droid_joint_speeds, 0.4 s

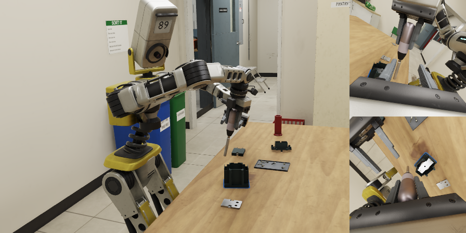R joints 111 -4 -104 77 -52 80 7, 361 109 250, -23 7 -97, 90 -36 -24, 35. L joints 36 82 -63 112 -10 59 -94, 329 184 221, 0 -100 -9, -95 -2 31, 58. Torso joints 399. Base. Camera 789 -1313 667, -42 87 -25, 90 42 -6

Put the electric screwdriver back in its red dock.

[-0.08, -0.05, 0.04, 0.00, 0.06, 0.00, -0.03, 0.80, 0.01, -0.07, 0.00, 0.06, -0.05, -0.11, 0.05, 0.47, 0.000, 0.000, 0.000, 0.000]
